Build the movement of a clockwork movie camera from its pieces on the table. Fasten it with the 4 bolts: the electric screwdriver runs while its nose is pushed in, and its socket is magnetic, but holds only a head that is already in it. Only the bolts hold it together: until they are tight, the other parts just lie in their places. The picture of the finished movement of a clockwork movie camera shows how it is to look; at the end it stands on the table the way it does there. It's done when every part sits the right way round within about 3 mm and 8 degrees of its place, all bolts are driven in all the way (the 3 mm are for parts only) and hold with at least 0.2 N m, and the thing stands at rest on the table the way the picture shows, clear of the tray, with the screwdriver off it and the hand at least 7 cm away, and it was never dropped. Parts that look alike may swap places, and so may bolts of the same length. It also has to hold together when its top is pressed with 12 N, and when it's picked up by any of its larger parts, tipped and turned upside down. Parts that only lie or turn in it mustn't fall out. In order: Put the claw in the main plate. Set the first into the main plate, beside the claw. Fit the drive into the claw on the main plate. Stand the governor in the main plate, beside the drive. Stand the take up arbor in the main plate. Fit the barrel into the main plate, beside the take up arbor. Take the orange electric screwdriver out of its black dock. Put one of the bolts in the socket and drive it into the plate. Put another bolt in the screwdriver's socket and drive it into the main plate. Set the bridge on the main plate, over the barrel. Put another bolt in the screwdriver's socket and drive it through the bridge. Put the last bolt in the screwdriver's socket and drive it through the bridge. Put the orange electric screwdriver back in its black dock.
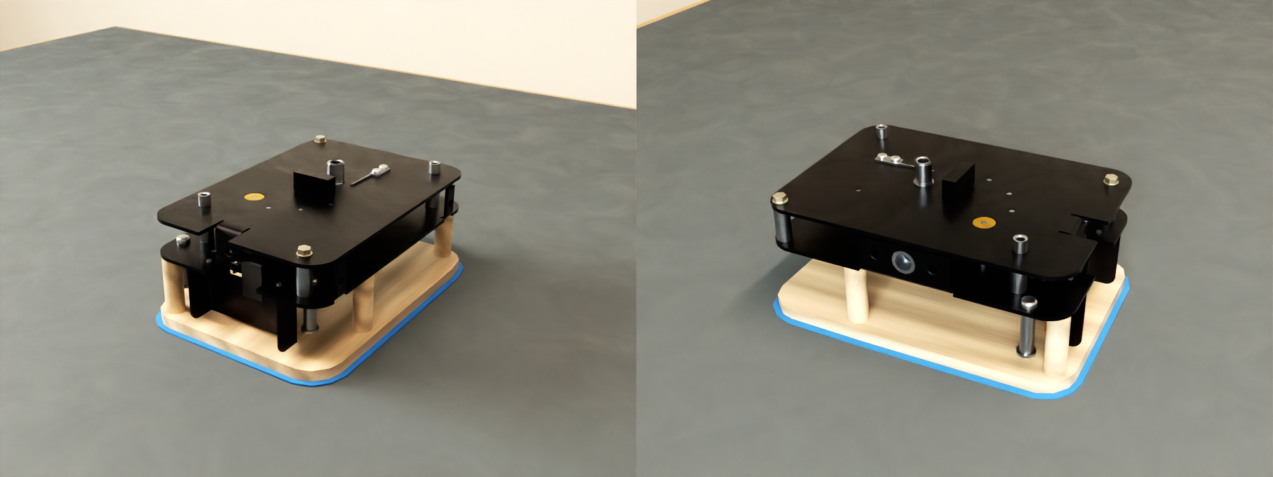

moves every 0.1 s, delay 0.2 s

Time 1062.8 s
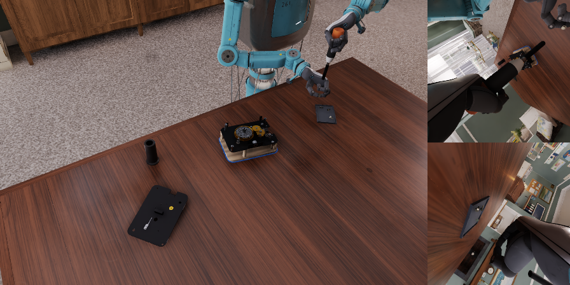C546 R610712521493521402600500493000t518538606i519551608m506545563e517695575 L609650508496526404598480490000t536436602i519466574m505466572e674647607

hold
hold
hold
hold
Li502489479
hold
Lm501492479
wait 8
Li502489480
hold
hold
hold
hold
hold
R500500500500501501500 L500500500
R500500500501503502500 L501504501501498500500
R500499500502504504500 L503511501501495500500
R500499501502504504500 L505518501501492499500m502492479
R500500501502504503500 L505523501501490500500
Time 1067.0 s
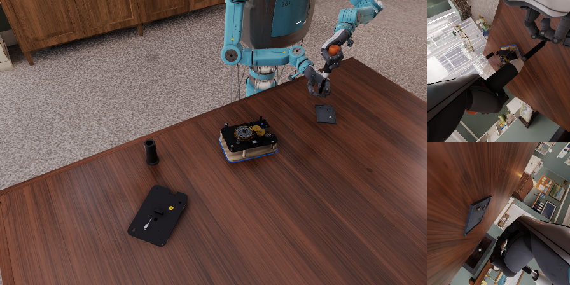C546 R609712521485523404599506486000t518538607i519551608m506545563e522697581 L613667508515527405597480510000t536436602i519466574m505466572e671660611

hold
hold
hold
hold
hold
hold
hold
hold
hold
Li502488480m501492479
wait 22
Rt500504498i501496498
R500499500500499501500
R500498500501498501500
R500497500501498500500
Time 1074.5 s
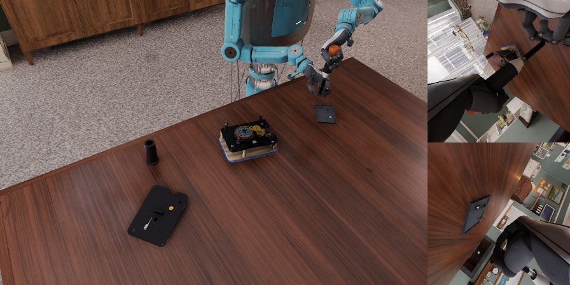C546 R609711521487523404599507489000t517538607i520551608m506545563e524699592 L613667509515527405597480510000t536435602i519466574m505466572e671660611

Rt500493500i499509500m500499504
Ri499509500m500500506
Rt500497500i499507500m500500506
Rm500500506
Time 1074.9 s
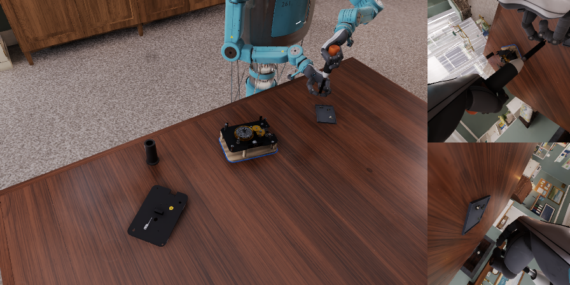C546 R609711521487523404599507489005t517532607i519559608m506544567e524699592 L613667509515527405597480510000t536435602i519466574m505466572e671660611

Rm500499505
hold
hold
Rm500500501
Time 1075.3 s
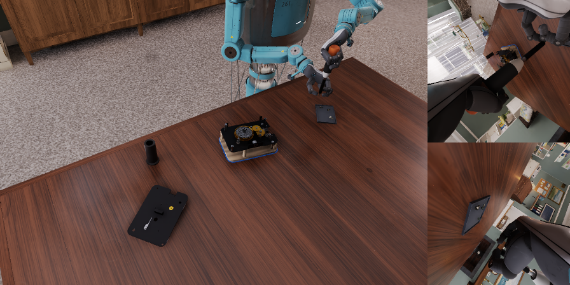C546 R609711521487523404599507489006t517532607i518562608m506543573e524699592 L613667509515527405597480510000t536435602i519466574m505466572e671660611

Li502489480
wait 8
R501499503 L500498498
R501498509e498500495 L501496493501499500500
R501496515501501499500e496499492 L501493488501497499500
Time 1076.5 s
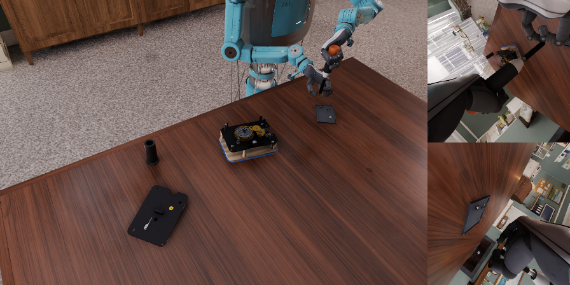C546 R609711521487523404599507489006t517532607i518562608m506544574e524699592 L613667508515527405597480510000t536435602i519466574m505466572e671659611

R499494518502502498500e496499495 L501491483501496499500
R496492515505503495500e496499496 L501491483501497499500
R492491505509505492500e494499491 L501493487501498499500
R489491495511506490500e495499489 L500496492501498499500
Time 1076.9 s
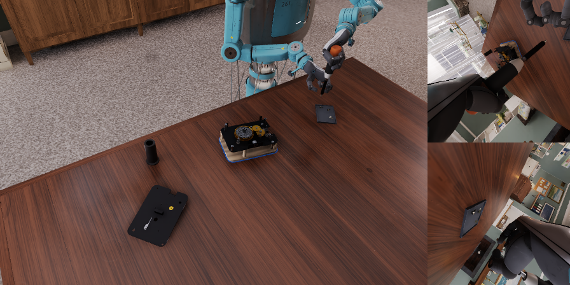C546 R609709528486526404599505487006t517532607i518562608m506544574e522698590 L613664502520527406597478514000t536435602i519466574m505466572e667656606

R488492490511507489500
R487493488511507489500 L500498500
R487492489511507489500
R486492488511507489500
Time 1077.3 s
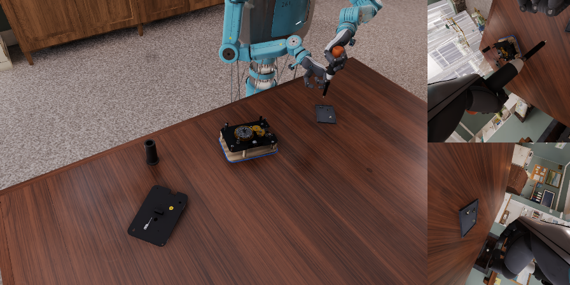C546 R604706526483543411597493478006t517532607i518562608m506544574e520698587 L614663499522527406596477516000t536435602i519466574m505466572e666655605

R486492488512507490500
R486492488512507490500
R486492488511508489500
R485493488511508489500
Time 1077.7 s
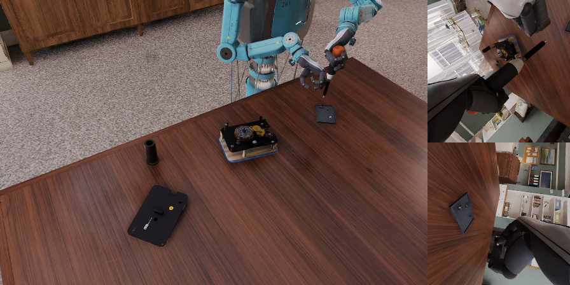C546 R598703521483561422592483466006t517532607i518562608m506544574e519698587 L614663499522527406596477516000t536435602i519466574m505466572e666655605

R486493489511507489500
R486492489511507489500
R486492488511507489500
R486492487511507489500
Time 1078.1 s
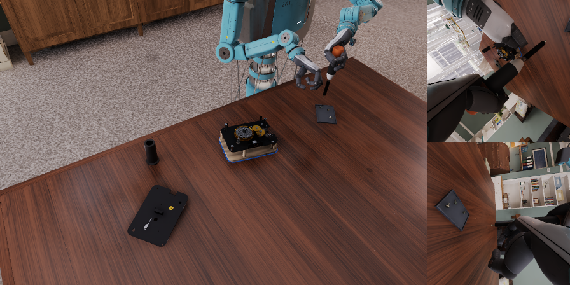C546 R592701517486575436584475452006t517532607i518562608m506544574e518698586 L614663499522527406596477516000t536435602i519466574m505466572e666655605

R485493487512507489500
R485493488512507490500
R486493488511507490500e499498492
R486493488511507489500
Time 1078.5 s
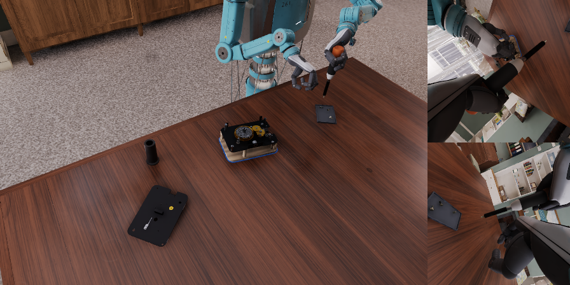C546 R586698512494587451574471439006t517532607i518562608m506544574e519697583 L614663499522527406596477516000t536435602i519466574m505466572e666655605

R484494488511508489500
R484494488511508490500
R486494489511507490500
R489495490509505491500
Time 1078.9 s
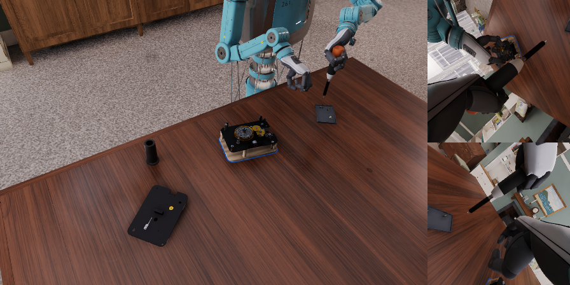C546 R580696507504594467562472427006t517532607i518562608m506544574e519696580 L614663499522527406596477516000t536435602i519466574m505466572e666655605

R492496493506504494500
R495497496504503497500
hold
hold
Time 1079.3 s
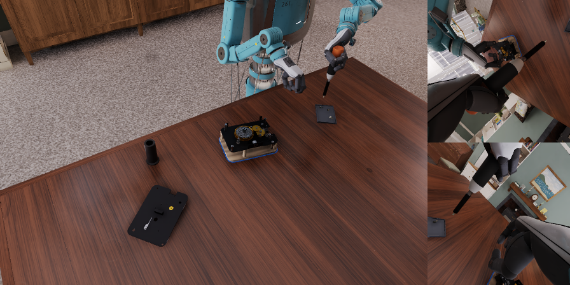C546 R576694504513597478553474419006t517532607i518562608m506544574e520696577 L614663499522527406596477516000t536435602i519466574m505466572e666655605

hold
Li502489479
hold
hold
hold
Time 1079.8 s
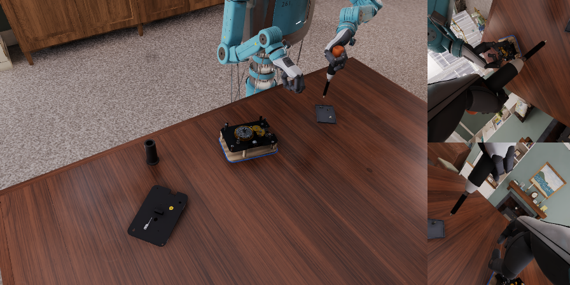C546 R576694504514597479552475419006t517532607i518562608m506544574e520696577 L614663499522527406596477516000t536435602i519466574m505466572e666655605

B500494500
B500483500
R498500499 B500471501
R497500498500500499500 B500461501
B500452501
